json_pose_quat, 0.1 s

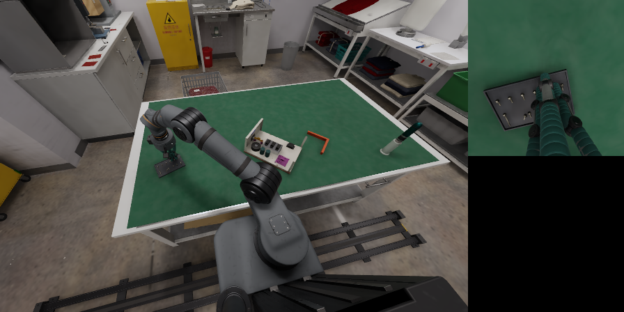R 597 373 17, 11 4 -99, 75 -66 6, 14. Base. Camera 12 152 729, 58 -13 -80, -22 -98 0
{"arm": {"position": [0.597, 0.373, 0.017], "rotation": [0.006, 0.909, 0.412, 0.057], "gripper": 0.014}, "base": [0.000, 0.000, 0.000]}

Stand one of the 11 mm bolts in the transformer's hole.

{"arm": {"gripper": 0.007}}
